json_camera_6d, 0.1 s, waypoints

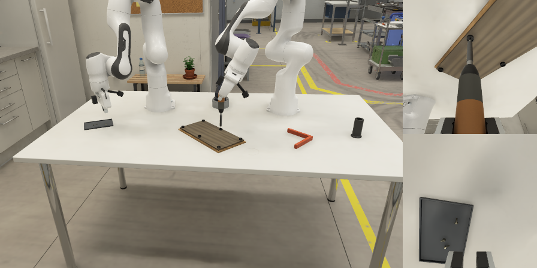R -494 -125 1683, 8 91 42, 47 34 -82, 14. L 94 -179 1542, -45 76 47, -22 41 -88, 30. Camera 1439, -3 -91 -42
{"right": {"position": [-0.494, -0.125, 1.683], "rotation": [0.879, -0.260, 0.400, 0.471, 0.336, -0.816], "gripper": 0.014}, "left": {"position": [0.094, -0.179, 1.542], "rotation": [0.866, 0.500, 0.014, -0.224, 0.414, -0.882], "gripper": 0.030}}

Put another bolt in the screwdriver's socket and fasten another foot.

{"right": {"position": [-0.498, -0.100, 1.718], "rotation": [0.913, -0.312, 0.264, 0.374, 0.380, -0.846], "gripper": 0.014}, "left": {"position": [0.094, -0.179, 1.542], "rotation": [0.866, 0.500, 0.015, -0.224, 0.414, -0.883], "gripper": 0.000}}
